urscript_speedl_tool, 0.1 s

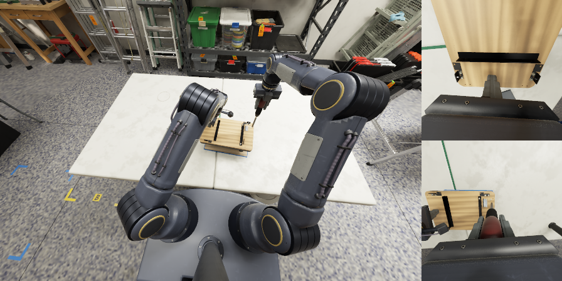R 252 519 520, 0 100 1, 99 0 -10, 34. L -7 680 528, -20 98 6, -27 0 -96, 0. Base. Camera 798, 0 85 52, 100 0 0

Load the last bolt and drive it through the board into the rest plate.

speedl(in_tool([0.000, 0.000, 0.000, 0.00, 0.00, 0.00]), a=5) # right
rq_move(254) # right
speedl(in_tool([0.000, 0.000, 0.000, 0.00, 0.00, 0.00]), a=5) # left
rq_move(255) # left
set_base([0.000, 0.000, 0.00])
